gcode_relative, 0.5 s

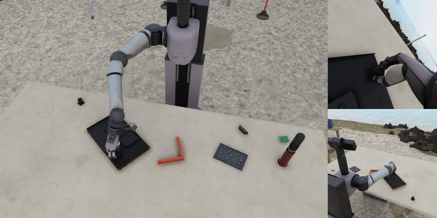R 691 -200 46, 0 1 -100, 99 -13 0, 21, tips 12 21 105, 20 55 105, 5 55 105, -8 36 47. Base. Camera 1266 190 1125, -63 -16 -76, -23 97 -1

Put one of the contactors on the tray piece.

G91 G1 X-0.3 Y-0.2 Z-3.6 A0.0 B0.0 C0.0 S6.2
M100 (thumb) -1.2 -0.8 0.7
